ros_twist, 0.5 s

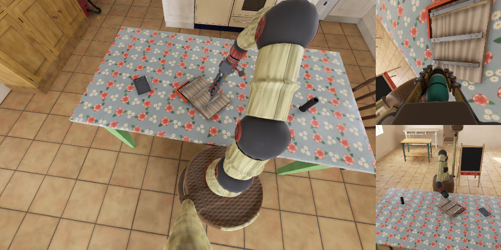R 497 -152 914, -17 43 -89, 35 -81 -47, 34. Base. Camera 33 170 1623, 38 -13 -91, -31 -95 0

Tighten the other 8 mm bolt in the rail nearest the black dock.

twist: {linear: {x: 0.004, y: -0.012, z: -0.001}, angular: {x: 0.00, y: 0.01, z: 0.00}}
gripper: {position: 0.001}
cmd_vel: {linear: {x: 0.000, y: 0.000}, angular: {z: 0.000}}
